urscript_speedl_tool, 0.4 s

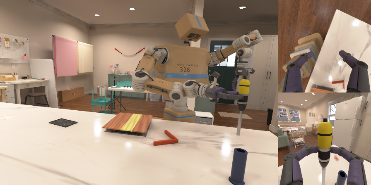R 396 99 604, 61 0 -79, -79 0 -61, 25, tips 0 -22 130, 0 20 130. L 647 132 1062, 0 100 0, 17 0 -99, 72, tips 0 49 146, 0 -39 147. Base. Camera 378, 1 16 99, 100 -4 0

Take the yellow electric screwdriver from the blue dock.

speedl(in_tool([-0.006, -0.171, -0.079, 0.39, -0.01, 0.00]), a=5) # right
rq_move(235) # right
set_thumb([0.000, 0.000, 0.000]) # right
set_index([0.000, 0.000, 0.000]) # right
speedl(in_tool([-0.142, 0.039, -0.077, -0.01, 0.01, -1.82]), a=5) # left
rq_move(152) # left
set_thumb([0.000, -0.028, 0.000]) # left
set_index([0.000, 0.006, 0.000]) # left
set_base([0.000, 0.000, 0.000])
